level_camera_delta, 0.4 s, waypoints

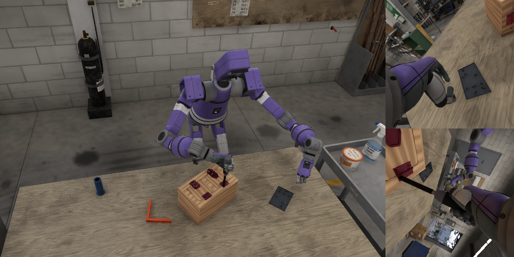R 232 1090 949, 52 33 -79, 82 7 57, 0, tips 65 96 78, 21 30 72, 6 27 61, -12 24 59. L 629 1255 1065, 1 100 0, 42 0 91, 7, tips 17 -31 107, 18 -62 108, 7 -43 74, -10 -40 66. Base. Camera 1386, 2 64 77, 100 -3 0

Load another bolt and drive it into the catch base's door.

R500504499499500500500t500499502i500500495m500504498r500503494 L500500500500500500501t499501501i500500500m500500499r500500500 B500500500
